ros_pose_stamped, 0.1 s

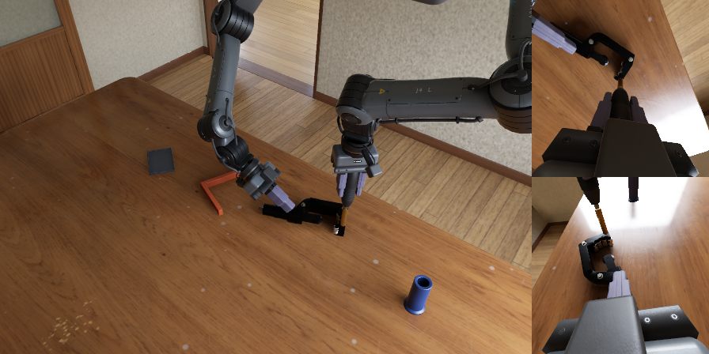R 349 -55 813, -12 82 -56, 99 16 2, 0. L 299 87 923, 0 -1 -100, -70 71 -1, 32. Base. Camera 1037 435 1664, -58 -48 -66, -63 77 0
right_pose: {position: {x: 0.3486, y: -0.0546, z: 0.8135}, orientation: {x: -0.571, y: -0.675, z: -0.309, w: 0.351}}
right_gripper: {position: 0.0000}
left_pose: {position: {x: 0.2990, y: 0.0870, z: 0.9227}, orientation: {x: 0.380, y: -0.925, z: 0.004, w: 0.001}}
left_gripper: {position: 0.0319}
base: {forward: 0.0000, left: 0.0000, turn_left: 0.000}

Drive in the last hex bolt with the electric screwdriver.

right_pose: {position: {x: 0.3393, y: -0.0592, z: 0.7989}, orientation: {x: -0.578, y: -0.679, z: -0.293, w: 0.344}}
left_pose: {position: {x: 0.2963, y: 0.0887, z: 0.9188}, orientation: {x: 0.380, y: -0.925, z: 0.002, w: 0.000}}
left_gripper: {position: 0.0004}
